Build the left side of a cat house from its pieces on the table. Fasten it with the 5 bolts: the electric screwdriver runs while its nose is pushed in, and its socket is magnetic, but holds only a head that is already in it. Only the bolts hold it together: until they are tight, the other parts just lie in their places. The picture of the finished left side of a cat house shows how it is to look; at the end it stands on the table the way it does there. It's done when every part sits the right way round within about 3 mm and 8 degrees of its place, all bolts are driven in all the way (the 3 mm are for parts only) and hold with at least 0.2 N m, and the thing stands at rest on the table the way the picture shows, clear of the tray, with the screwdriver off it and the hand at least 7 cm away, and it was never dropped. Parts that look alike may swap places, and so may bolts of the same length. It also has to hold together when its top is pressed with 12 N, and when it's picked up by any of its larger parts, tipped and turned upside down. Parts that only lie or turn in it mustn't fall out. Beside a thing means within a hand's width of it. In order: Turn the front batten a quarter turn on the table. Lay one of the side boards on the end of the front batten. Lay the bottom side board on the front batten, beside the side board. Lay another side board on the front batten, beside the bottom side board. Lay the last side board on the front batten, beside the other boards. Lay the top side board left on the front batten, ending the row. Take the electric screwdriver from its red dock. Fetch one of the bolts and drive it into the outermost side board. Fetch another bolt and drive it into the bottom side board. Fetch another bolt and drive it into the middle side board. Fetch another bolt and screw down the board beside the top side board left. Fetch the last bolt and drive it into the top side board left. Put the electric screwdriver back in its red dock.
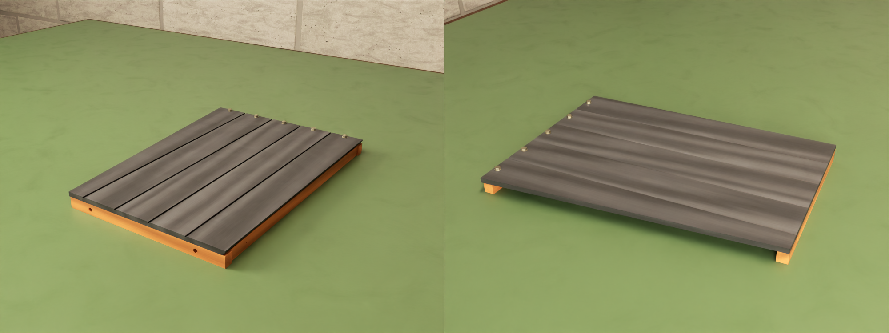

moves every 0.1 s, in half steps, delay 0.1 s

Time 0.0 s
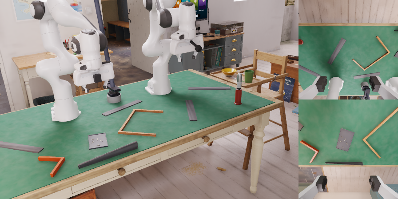C522 R425621599500600500586500550080e356529689 L545600643500600500414500449080e514530758

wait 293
L500500500500500500460
L493506501500502500460
L484516501500504500460
L465530503500508500473
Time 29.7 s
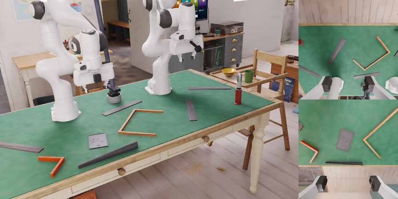C522 R425621599500600500586500550080e356529689 L544601643500600500413500450054e514530758

L451544505500512500500
L435558506500518500500
L427568509500520500500
L418572509500520500500
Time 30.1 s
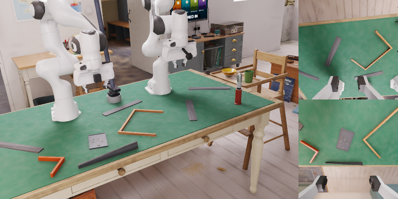C522 R425621599500600500586500550080e356529689 L533612644500600500409500459035e513530758

L418572509498520499500
L419574507500520500500
L420574506500520500500
L419574507500520500500
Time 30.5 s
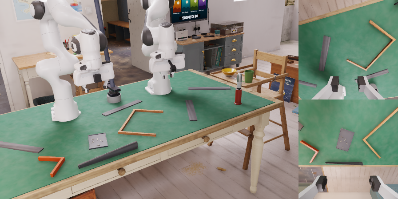C522 R425621599500600500586500550080e356529689 L515627645500600500404500473035e511530756

L418572509498522499500
L417572511500522500500
L417574511499520502500
L418574509499520502500
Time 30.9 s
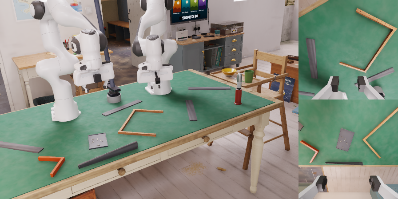C522 R425621599500600500586500550080e356529689 L498643647501600501401501488035e510532750

L420574510500520500500
L420572510498520499500
L418572509497520501500
L418570509499520502500
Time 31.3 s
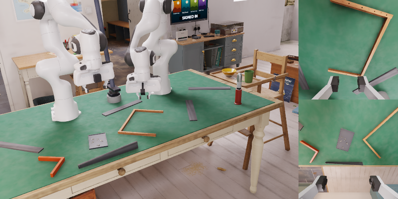C522 R425621599500600500586500550080e356529689 L481658649501600500400501503035e508535740

L419570507500520500500
L421568506500522500500
L421570506499520502500
L437568505499516502500
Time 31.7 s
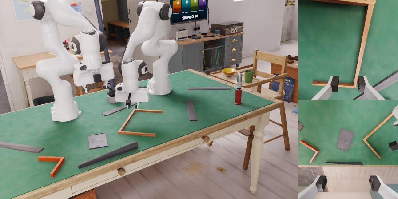C522 R425621599500600500586500550080e356529689 L463673651501600501402501518035e504542727

L456564503497512501500
L479550499
L494536499
L502518496
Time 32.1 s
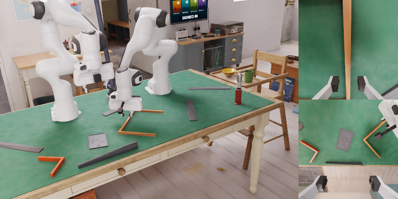C522 R425621599500600500586500550080e356529689 L455685651501600500403501525035e499550718

L501506498500500500500
hold
hold
hold
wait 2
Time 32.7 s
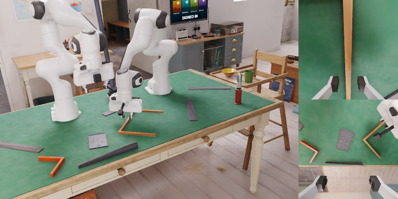C522 R425621599500600500586500550080e356529689 L455687651501600500403501525035e499552716

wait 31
L501504503
L500510504
L501516507
L502520510
L503522508
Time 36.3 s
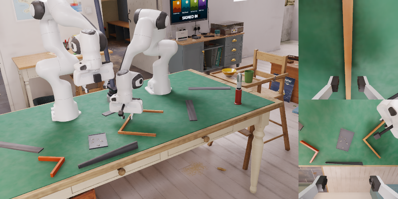C522 R425621599500600500586500550080e356529689 L456689652501600500403501525035e499553716

L500522504
L502516501
hold
L501502498
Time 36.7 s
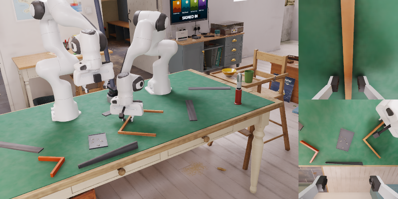C522 R425621599500600500586500550080e356529689 L456693653501600500403501525035e498555714

L498500499499500502466
hold
hold
hold
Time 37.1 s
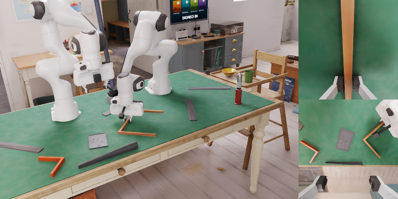C522 R425621599500600500586500550080e356529689 L456693653500600499403500525012e498555714

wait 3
L502498501
L502492501
L500482500
L500474500
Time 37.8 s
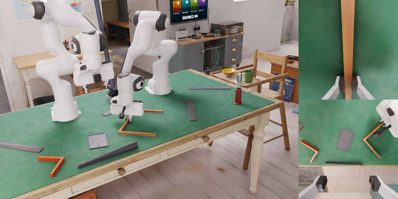C522 R425621599500600500586500550080e356529689 L456693653500600499403500525011e498555714

L500476500
L500482500
L500490500
L500496500
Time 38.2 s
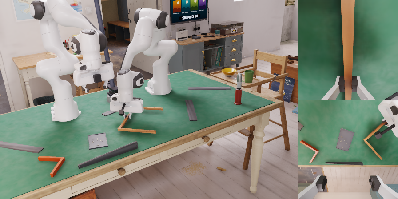C522 R425621599500600500586500550080e356529689 L456688653500600499403500525011e499552717

hold
hold
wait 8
L501498498501498498500
L501498489501490498500
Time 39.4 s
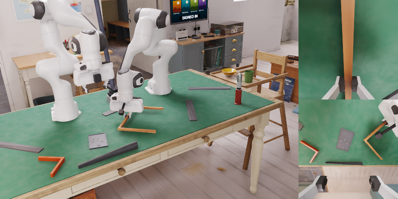C522 R425621599500600500586500550080e356529689 L456687653500600500403500525011e499551717

L498498477500480500500
L498500463500466500500
L498498453498454499500
L502498450498448499500
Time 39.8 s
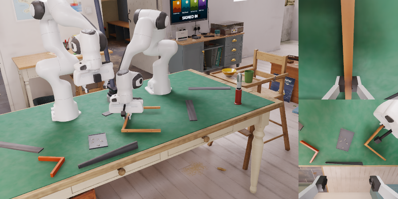C522 R425621599500600500586500550080e356529689 L456687647500600500400500506011e498553715

L507500452498448499500
L513502455498448499500
L516500457498448499500
L522500459500448500500
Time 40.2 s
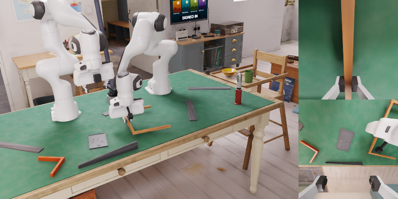C522 R425621599500600500586500550080e356529689 L458687637501600500406501466011e496556713

L525498461499448502500
L532500466498448499500
L536500466498448499500
L537500469498446499500
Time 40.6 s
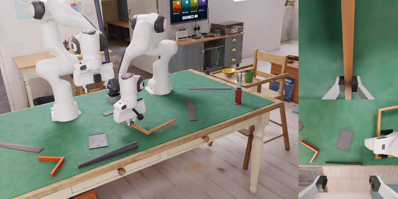C522 R425621599500600500586500550080e356529689 L464687630500600500426500432011e495559711

L542502473500448500500
L542500478500448500500
L544502481500452500500
L535508488498462499500
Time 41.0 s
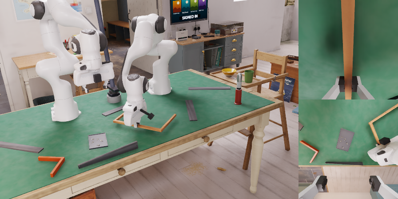C522 R425621599500600500586500550080e356529689 L472687624500600500459500409011e495560710

L523516493499476497500
L509518495501488498500
L503516499
L500514500
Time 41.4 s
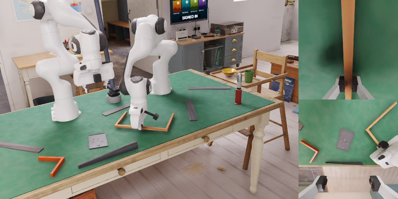C522 R425621599500600500586500550080e356529689 L476691623501600500474500403011e494562708

L500510500
L500506500
L500502500
L500502500
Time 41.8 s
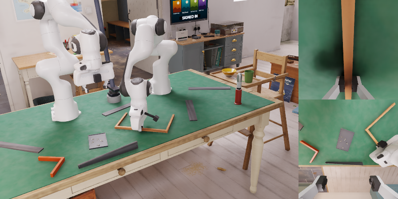C522 R425621599500600500586500550080e356529689 L476692623501600500474500404011e494564707

hold
hold
L502500501
hold
L500502500
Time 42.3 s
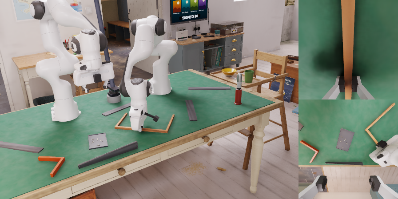C522 R425621599500600500586500550080e356529689 L476693623501600500474500404011e494564707

hold
L500502500
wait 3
L502502501499500502523
hold
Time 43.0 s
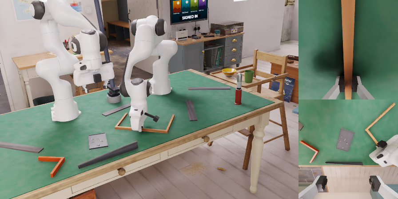C522 R425621599500600500586500550080e356529689 L476693623501600500474500404011e494564707

hold
hold
hold
hold
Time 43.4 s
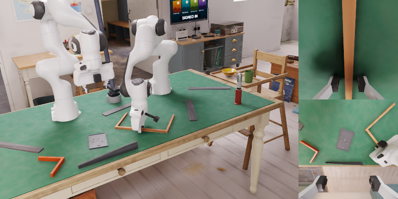C522 R425621599500600500586500550080e356529689 L477693623500600500474500404034e495564707

hold
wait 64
L500492500
L500482500500500500530
L506464501500506500500
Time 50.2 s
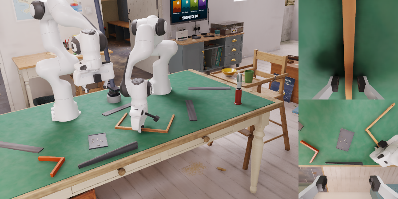C522 R425621599500600500586500550080e356529689 L477692623500600500474500404034e495564707

L515450505501518498500
L534448508500536500500
L549462517500554500500
L563474521502564501500
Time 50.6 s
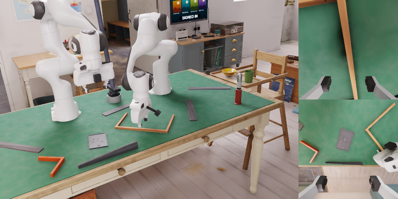C522 R425621599500600500586500550080e356529689 L482683624500600499456500410064e498557711

L563476521502568501500
L565478518500568500500
L561480516500568500500
L558480517503568499500
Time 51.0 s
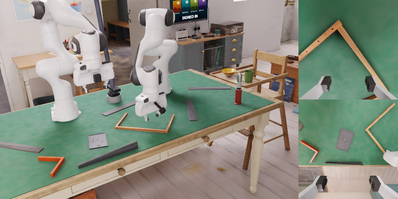C522 R425621599500600500586500550080e356529689 L495678629500600499418500443064e507551716

L556480518503566499500
L555480520500566500500
L555480520500568500500
L553478519502568501500
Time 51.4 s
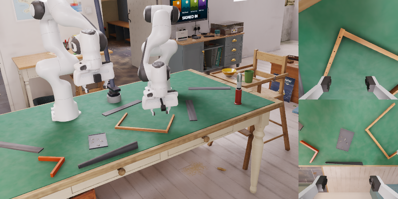C522 R425621599500600500586500550080e356529689 L507674633501600499400501491064e515547720

L551480518502568501500
L551480518500566500500
L551482518500566500500
L551482518500568500500
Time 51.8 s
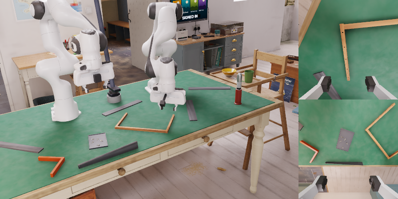C522 R425621599500600500586500550080e356529689 L518669637501600499409501541064e521544726

L551484518502568501500
L549486517500566500500
L549488519500566500500
L543490521500568500500
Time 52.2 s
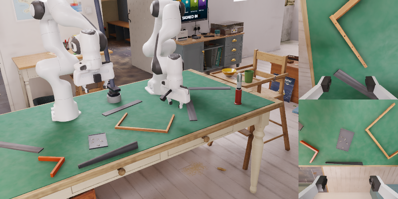C522 R425621599500600500586500550080e356529689 L528666641500600499440501580064e525541731

L538492523500568500500
L532502526502568501500
L530508530500566500500
L525514536500566500500
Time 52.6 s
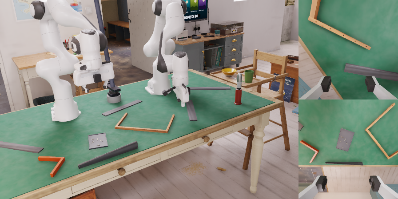C522 R425621599500600500586500550080e356529689 L536666646500600499488501599064e528540735

L521518539500568500500
L518524542500568500500
L518526542500568500500
L518526542500566500500
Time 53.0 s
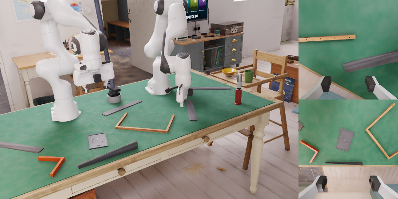C522 R425621599500600500586500550080e356529689 L540670654500600499538501593064e531539738

L518526540501566498500
L521524539501568498500
L525522536502568501500
L530520534502566501500
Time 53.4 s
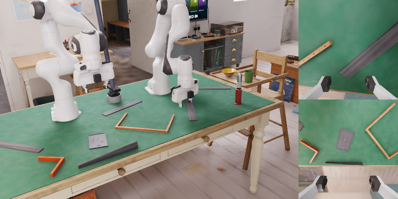C522 R425621599500600500586500550080e356529689 L544675663501600499578500562064e535539739

L533518534500566500500
L534518530500566500500
L533518527500562500500
L527514522500548500500
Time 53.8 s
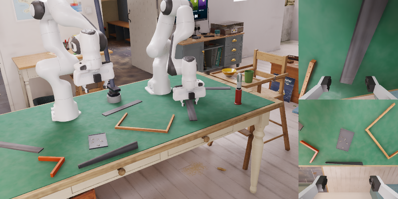C522 R425621599500600500586500550080e356529689 L551679670500600500599500517064e541540742

L517508515500532500500
L508504506502516501500
L504502502
hold
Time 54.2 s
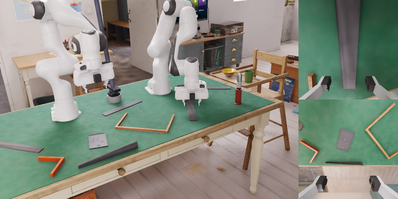C522 R425621599500600500586500550080e356529689 L554681672500600500600500495064e544542743

hold
hold
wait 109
L500500500500500500492
L500502491
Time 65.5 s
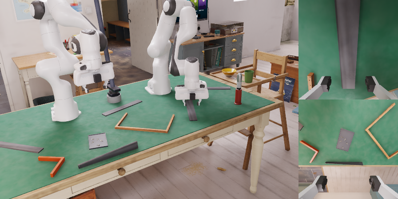C522 R425621599500600500586500550080e356529689 L555681672500600500600500496064e545542743

L501506480
L499512462
L497516441
L495522429
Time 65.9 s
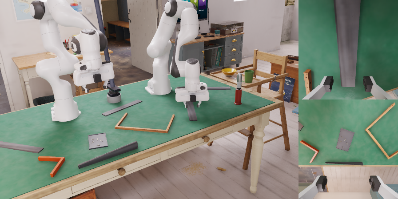C522 R425621599500600500586500550080e356529689 L554682666500600500600500496056e546544741

L494524424
L495524431498498499500
L497522441
L499524462
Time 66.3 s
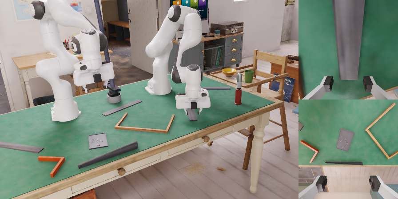C522 R425621599500600500586500551080e356529689 L554687651500600500600500497056e551552731

L500526482
L500522496
L500516500
L502508501
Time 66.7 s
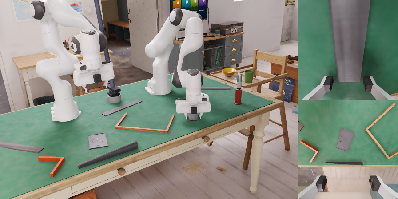C522 R425621599500600500586500550080e356529689 L554692648500600500600500497056e553557726

L500504500
L500502500
hold
L500502500
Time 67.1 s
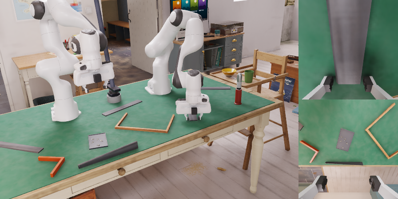C522 R425621599500600500586500550080e356529689 L554693648500600499600500497056e553558725

L500502500
L500504500
hold
L502502501
hold
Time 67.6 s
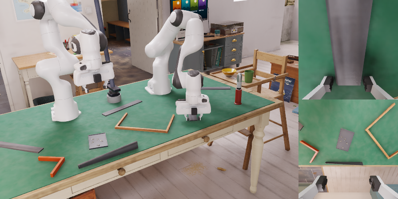C522 R425621599500600500586500550080e356529689 L554694648500600500600500497056e553558725

L500502500
hold
hold
L500504500
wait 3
L499504502501500498500
hold
hold
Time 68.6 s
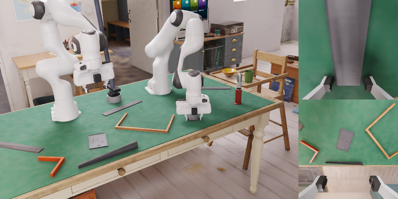C522 R425621599500600500586500550080e356529689 L554694648500600500600500497056e553559725

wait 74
L499502502
L499500502500500500497
hold
hold
L501500498500500500497
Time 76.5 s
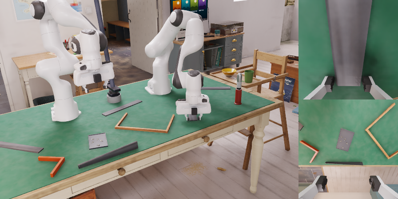C522 R425621599500600500586500550080e356529689 L554694648500600500600500497053e553558725

hold
L500500500500500500497
hold
L500500500501500498497
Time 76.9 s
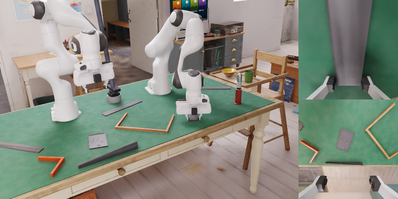C522 R425621599500600500586500550080e356529689 L554694648500600500600500497047e553559725

hold
L500500500500500500500
hold
hold
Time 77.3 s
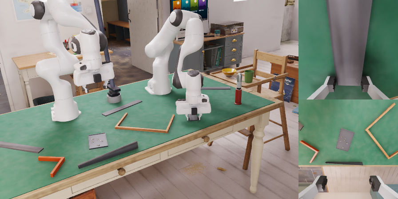C522 R425621599500600500586500550080e356529689 L554693648500600500600500497046e553558725

hold
hold
hold
hold
hold
hold
hold
hold
hold
L500502500
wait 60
R500500500500500500460
R505504503500500500460 L499502502500496500500
R513510506497498501460 L498502504500488500500
R528524516496494503460 L497502505500478500500
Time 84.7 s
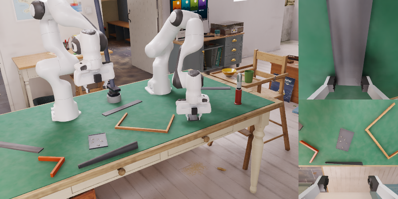C522 R426622600500600500586500551067e357529688 L554693648500600500600500499045e553558725

R547536523493492505460 L497502507500470500500
R561550534490488506460 L497502512500468500500
R570556543488486506469 L499502515501466498500
R573562551487484505500 L500502518501466498500
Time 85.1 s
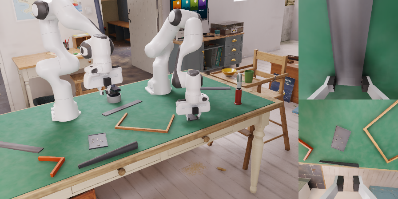C522 R436630605496600494582507556010e360529685 L553693650499600500598501520045e552557725

R572566553488482503500 L499502520500466500500
R567566559488480501500 L499502521500468500500
R562562565488478501500 L498502523501468498500
R556556573487476498500 L497502525501466498500
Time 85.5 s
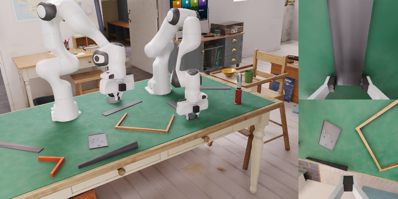C522 R451644617494599485574514566000e368530678 L553693653500600499590501544045e549555726

R549554579488476497500 L495502529502466501500
R539552585491474496500 L493502532502466501500
R532552591494474495500 L491502533501466498500
R527550595495474493500 L487502536501468498500
